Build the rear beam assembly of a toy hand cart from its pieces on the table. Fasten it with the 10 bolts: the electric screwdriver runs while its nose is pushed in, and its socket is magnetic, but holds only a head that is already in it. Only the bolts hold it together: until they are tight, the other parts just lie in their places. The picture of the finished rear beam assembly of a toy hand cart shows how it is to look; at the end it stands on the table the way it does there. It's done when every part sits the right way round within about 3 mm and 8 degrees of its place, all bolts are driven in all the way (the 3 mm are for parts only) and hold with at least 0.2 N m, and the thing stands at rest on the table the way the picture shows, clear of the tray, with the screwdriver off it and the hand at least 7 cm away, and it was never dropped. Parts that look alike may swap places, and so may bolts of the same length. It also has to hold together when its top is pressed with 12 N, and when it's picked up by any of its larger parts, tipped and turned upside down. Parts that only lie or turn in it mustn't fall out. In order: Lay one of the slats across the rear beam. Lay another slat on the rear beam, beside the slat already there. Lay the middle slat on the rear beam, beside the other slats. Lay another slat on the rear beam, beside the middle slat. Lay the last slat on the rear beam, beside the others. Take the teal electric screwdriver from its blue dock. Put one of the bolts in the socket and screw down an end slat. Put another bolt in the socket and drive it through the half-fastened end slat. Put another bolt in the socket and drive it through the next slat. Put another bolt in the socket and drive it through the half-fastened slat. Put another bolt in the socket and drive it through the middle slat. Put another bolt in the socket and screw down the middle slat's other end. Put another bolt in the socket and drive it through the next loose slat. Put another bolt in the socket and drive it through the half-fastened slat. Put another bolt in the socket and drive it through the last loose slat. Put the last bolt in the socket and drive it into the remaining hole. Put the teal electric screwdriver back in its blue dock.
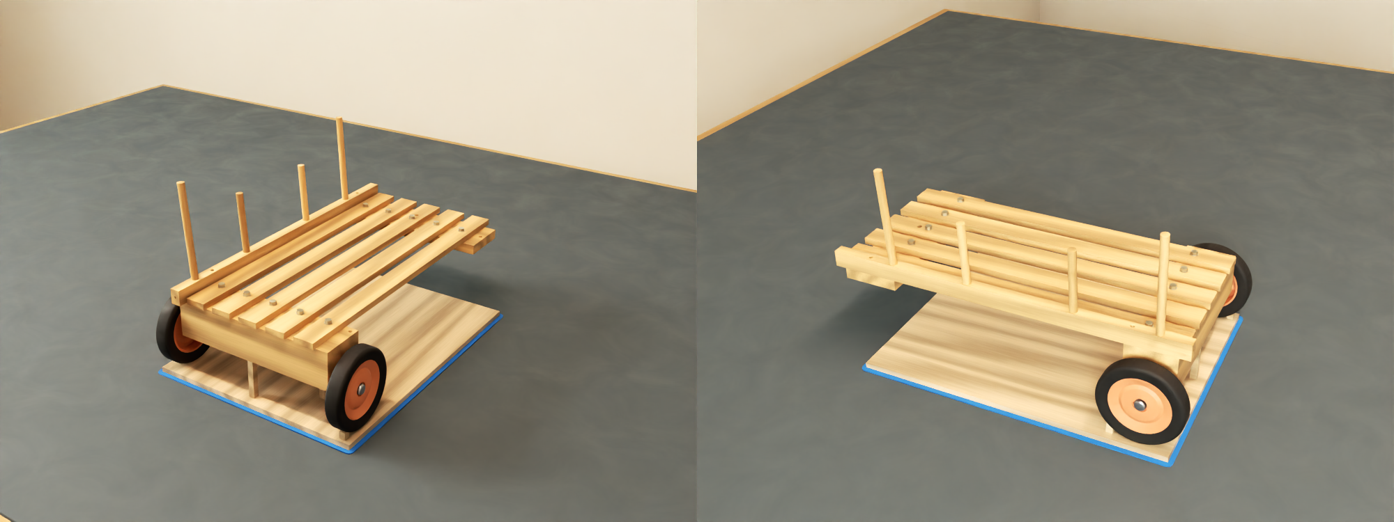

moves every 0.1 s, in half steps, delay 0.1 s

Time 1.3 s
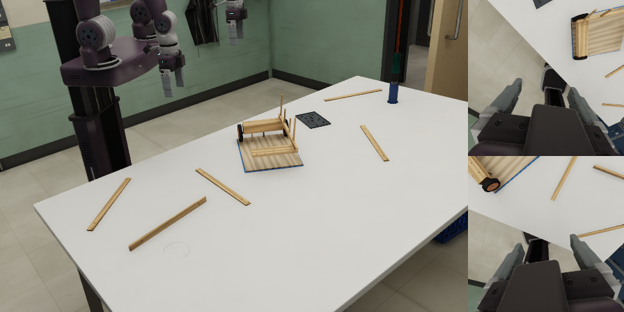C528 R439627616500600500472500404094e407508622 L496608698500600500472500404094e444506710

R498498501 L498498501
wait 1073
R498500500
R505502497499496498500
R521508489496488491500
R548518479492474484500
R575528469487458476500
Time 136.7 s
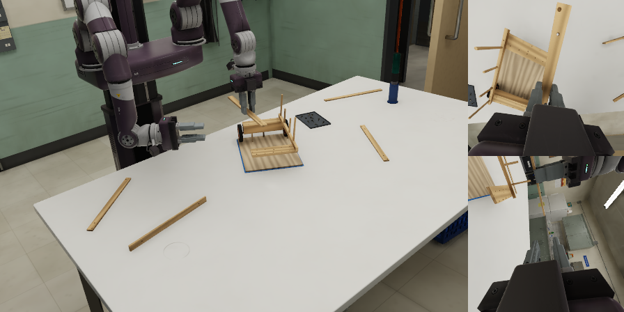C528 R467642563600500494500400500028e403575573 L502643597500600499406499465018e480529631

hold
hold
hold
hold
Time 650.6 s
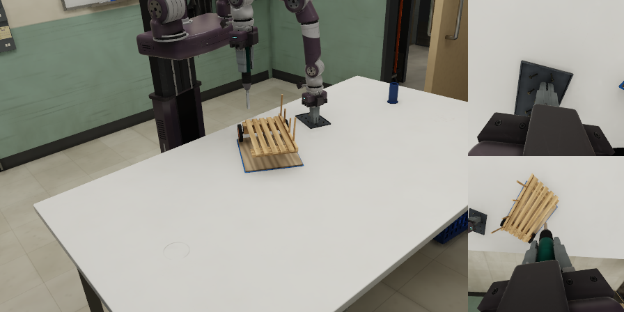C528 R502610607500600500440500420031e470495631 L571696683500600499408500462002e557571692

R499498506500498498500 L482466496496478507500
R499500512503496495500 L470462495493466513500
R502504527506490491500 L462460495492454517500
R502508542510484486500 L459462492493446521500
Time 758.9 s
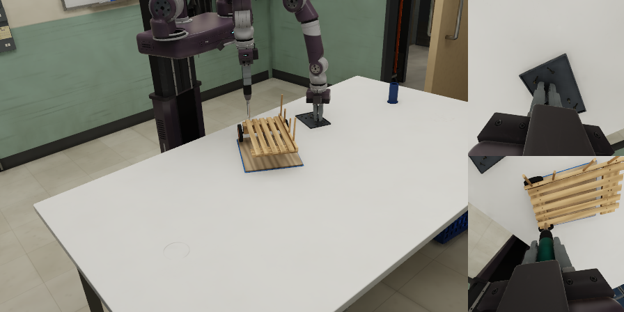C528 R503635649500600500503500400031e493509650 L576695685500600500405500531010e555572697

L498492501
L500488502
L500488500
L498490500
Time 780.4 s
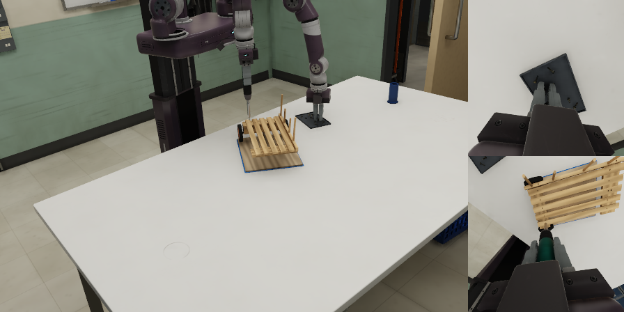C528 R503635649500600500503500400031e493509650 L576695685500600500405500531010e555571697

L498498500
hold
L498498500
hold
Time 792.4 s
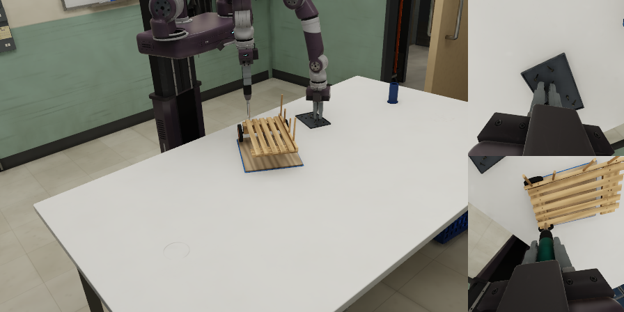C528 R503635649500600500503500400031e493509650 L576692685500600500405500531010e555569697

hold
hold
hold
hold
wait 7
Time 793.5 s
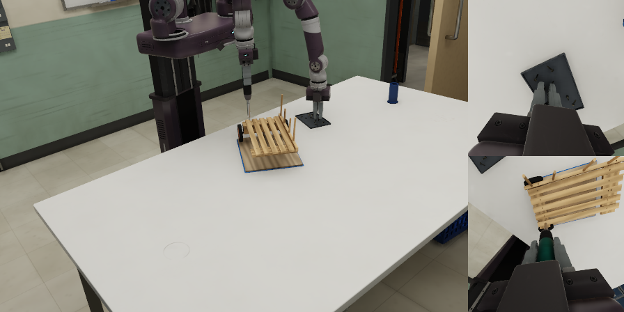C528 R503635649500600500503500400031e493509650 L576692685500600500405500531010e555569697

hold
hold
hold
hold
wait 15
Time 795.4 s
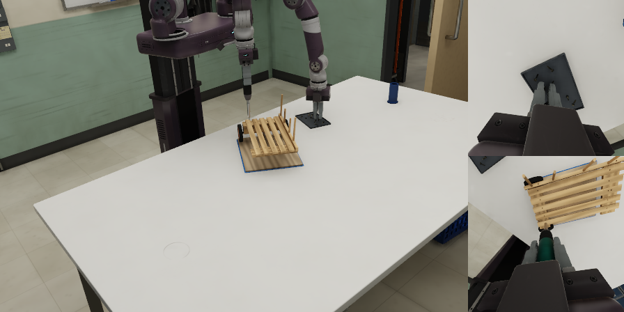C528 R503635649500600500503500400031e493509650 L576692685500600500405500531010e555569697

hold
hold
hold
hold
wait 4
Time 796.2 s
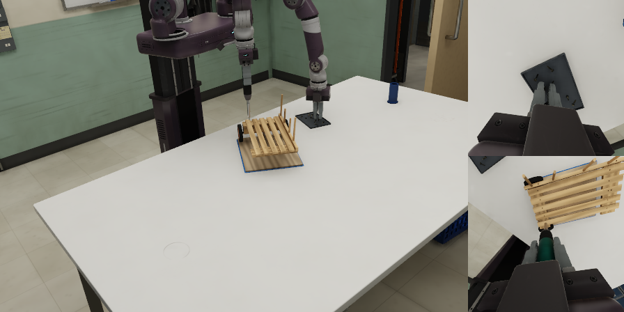C528 R503635649500600500503500400031e493509650 L576692685500600500405500531010e555569697

hold
hold
hold
hold
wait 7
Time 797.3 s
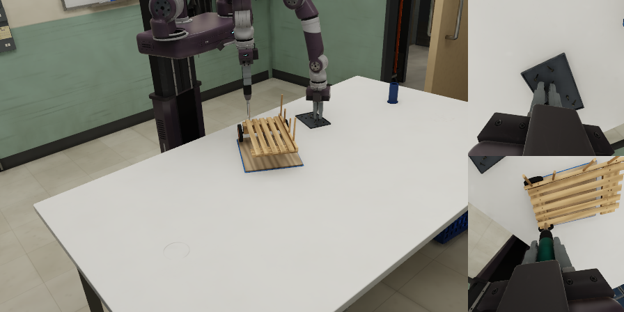C528 R503635649500600500503500400031e493509650 L576692685500600500405500531010e555569697

hold
hold
hold
hold
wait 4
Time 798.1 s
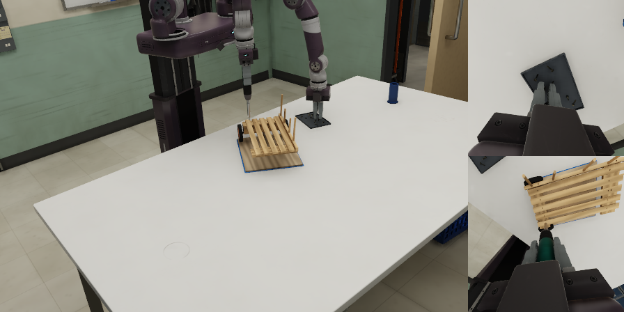C528 R503635649500600500503500400031e493509650 L576692685500600500405500531010e555569697

hold
hold
hold
hold
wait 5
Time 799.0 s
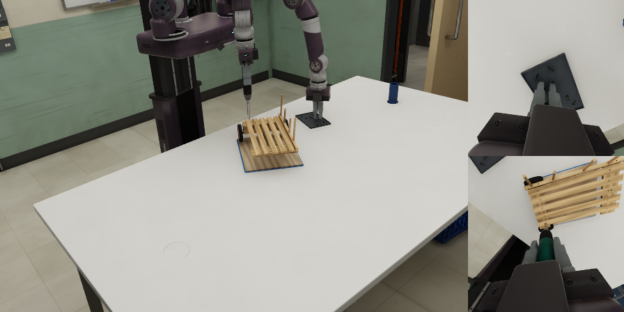C528 R503635649500600500503500400031e493509650 L576692685500600500405500531010e555569697

hold
hold
hold
hold
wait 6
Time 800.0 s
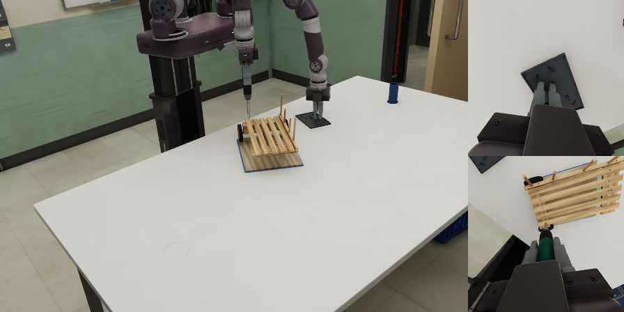C528 R503635649500600500503500400031e493509650 L576692685500600500405500531010e555569697

hold
hold
hold
hold
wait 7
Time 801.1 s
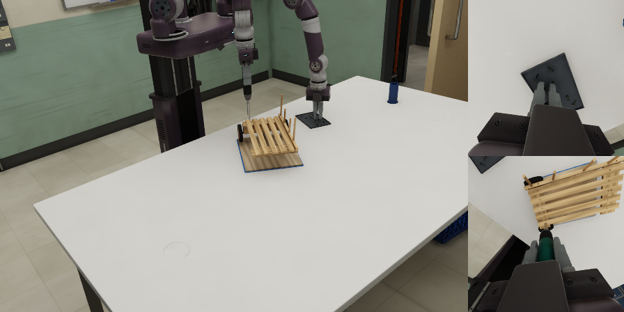C528 R503635649500600500503500400031e493509650 L576692685500600500405500531010e555569697

hold
hold
hold
hold
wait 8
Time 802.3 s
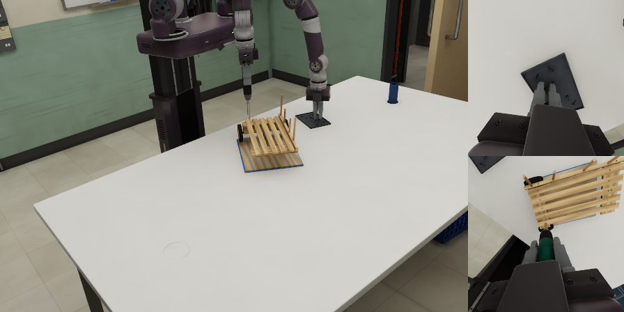C528 R503635649500600500503500400031e493509650 L576692685500600500405500531010e555569697

hold
hold
hold
hold
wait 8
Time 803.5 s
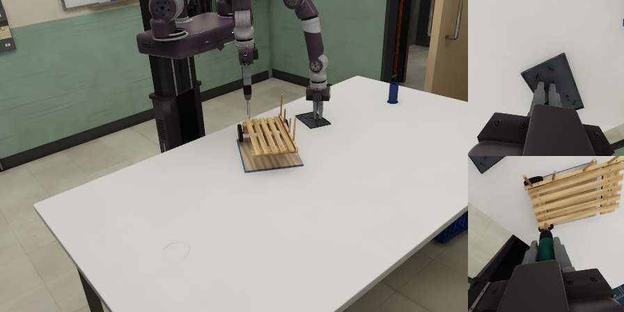C528 R503635649500600500503500400031e493509650 L576692685500600500405500531010e555569697

hold
hold
hold
hold
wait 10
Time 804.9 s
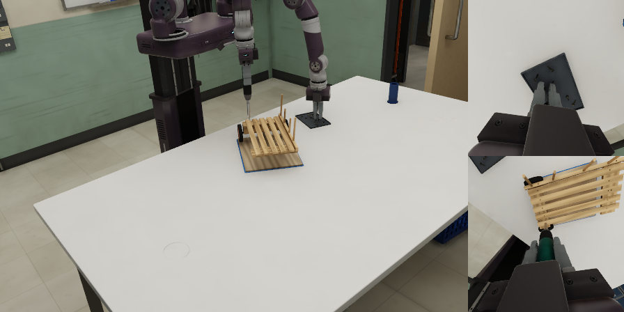C528 R503635649500600500503500400031e493509650 L576692685500600500405500531010e555569697

hold
hold
hold
hold
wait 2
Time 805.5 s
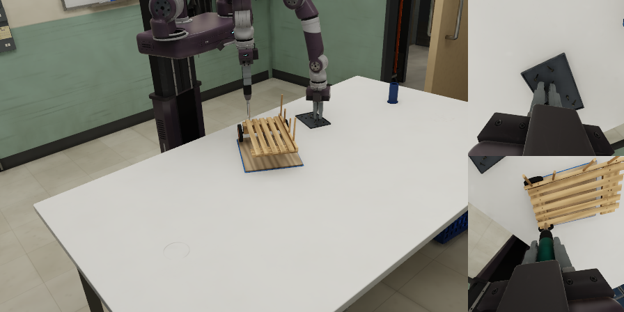C528 R503635649500600500503500400031e493509650 L576692685500600500405500531010e555569697

hold
hold
hold
hold
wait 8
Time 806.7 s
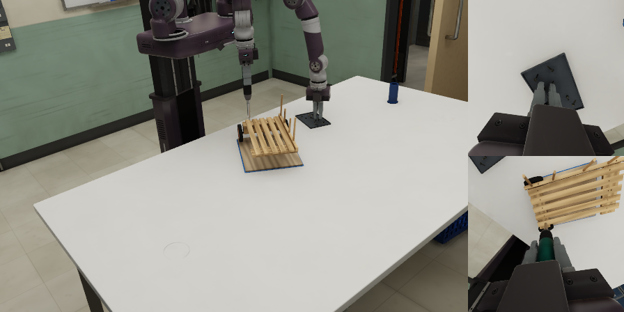C528 R503635649500600500503500400031e493509650 L576692685500600500405500531010e555569697

hold
hold
hold
hold
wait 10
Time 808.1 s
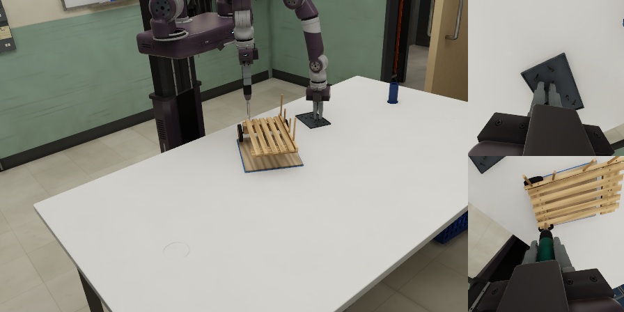C528 R503635649500600500503500400031e493509650 L576692685500600500405500531010e555569697

hold
hold
hold
hold
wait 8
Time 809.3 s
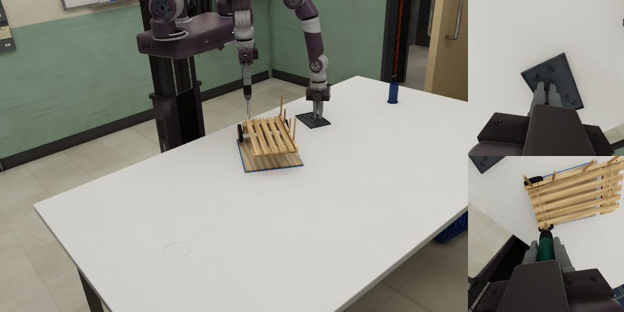C528 R503635649500600500503500400031e493509650 L576692685500600500405500531010e555569697

hold
hold
hold
hold
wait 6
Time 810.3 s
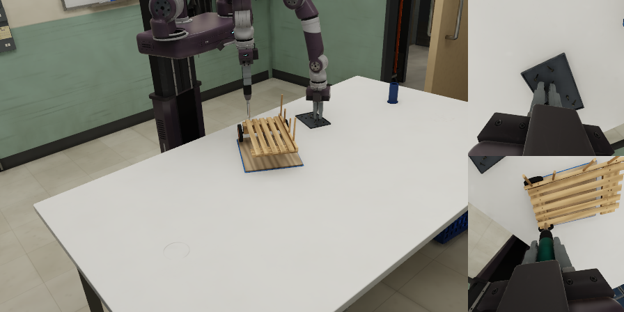C528 R503635649500600500503500400031e493509650 L576692685500600500405500531010e555569697

hold
hold
hold
hold
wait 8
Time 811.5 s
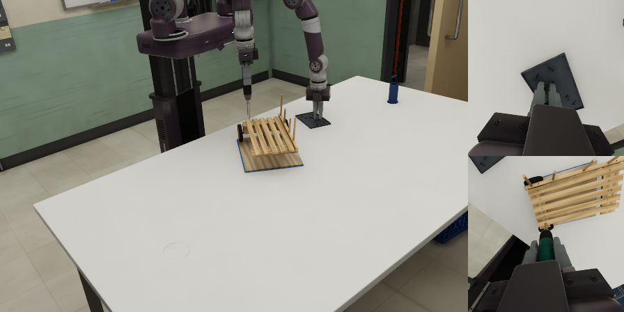C528 R503635649500600500503500400031e493509650 L576692685500600500405500531010e555569697

hold
hold
hold
hold
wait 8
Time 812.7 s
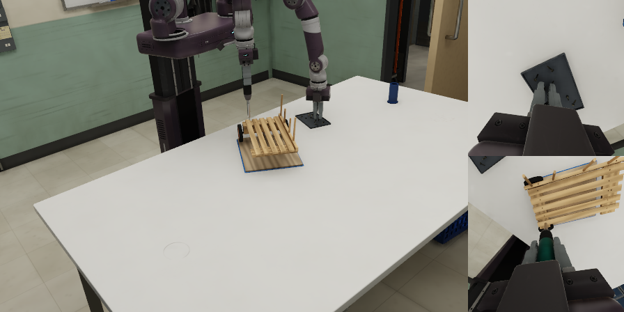C528 R503635649500600500503500400031e493509650 L576692685500600500405500531010e555569697

hold
hold
hold
hold
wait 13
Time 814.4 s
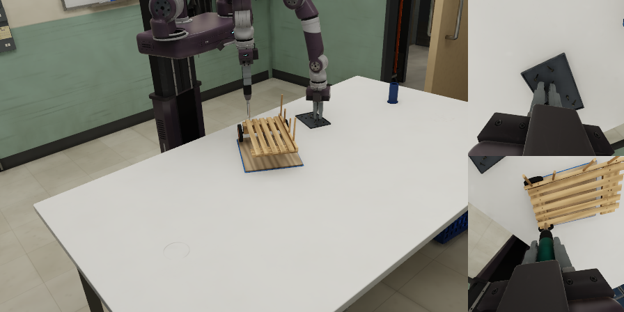C528 R503635649500600500503500400031e493509650 L576692685500600500405500531010e555569697

hold
hold
hold
hold
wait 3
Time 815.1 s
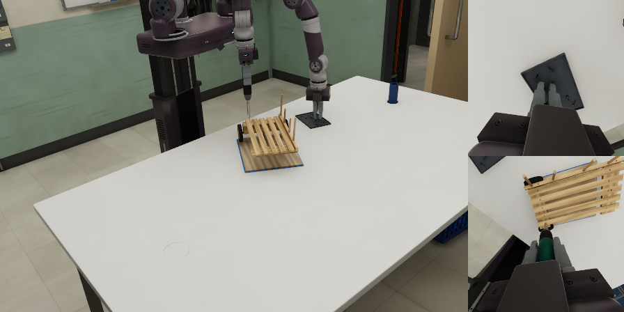C528 R503635649500600500503500400031e493509650 L576692685500600500405500531010e555569697

hold
hold
hold
hold
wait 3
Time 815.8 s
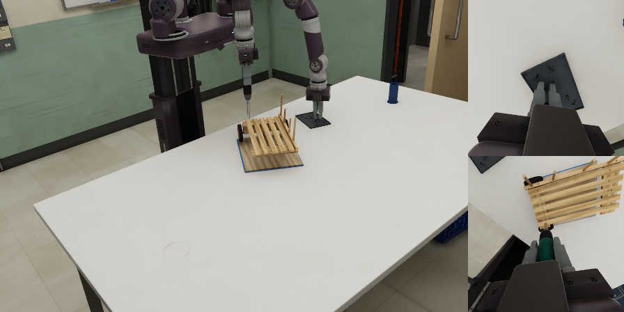C528 R503635649500600500503500400031e493509650 L576692685500600500405500531010e555569697

hold
hold
hold
hold
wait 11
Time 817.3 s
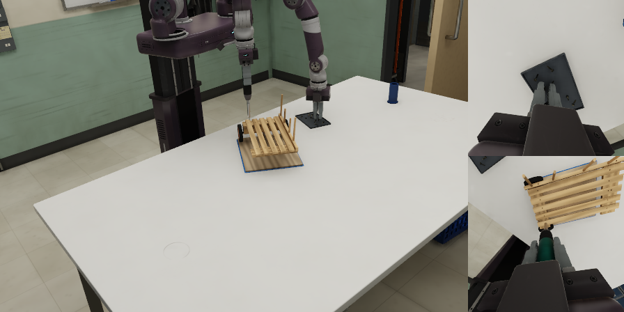C528 R503635649500600500503500400031e493509650 L576692685500600500405500531010e555569697

hold
hold
hold
hold
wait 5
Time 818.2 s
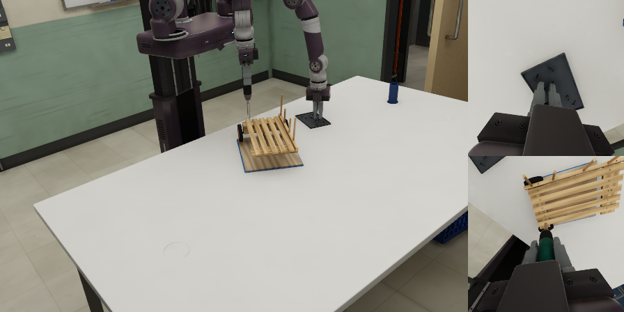C528 R503635649500600500503500400031e493509650 L576692685500600500405500531010e555569697

hold
hold
hold
hold
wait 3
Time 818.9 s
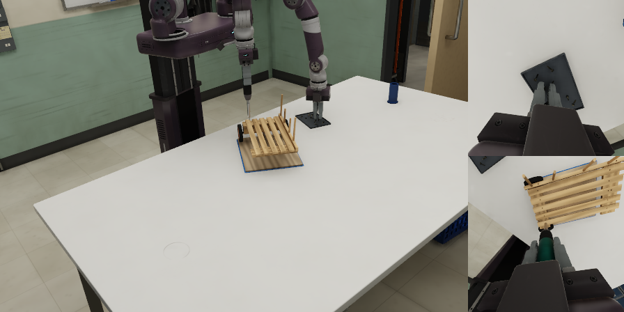C528 R503635649500600500503500400031e493509650 L576692685500600500405500531010e555569697

hold
hold
hold
hold
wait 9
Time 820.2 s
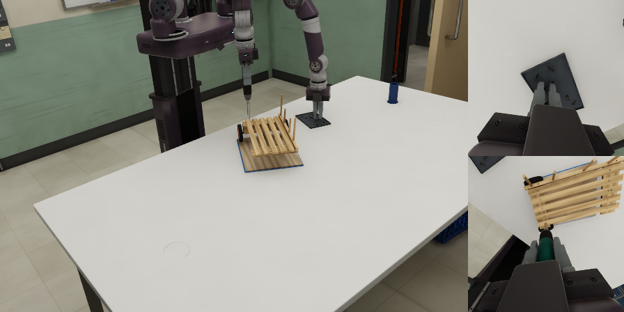C528 R503635649500600500503500400031e493509650 L576692685500600500405500531010e555569697

hold
hold
hold
hold
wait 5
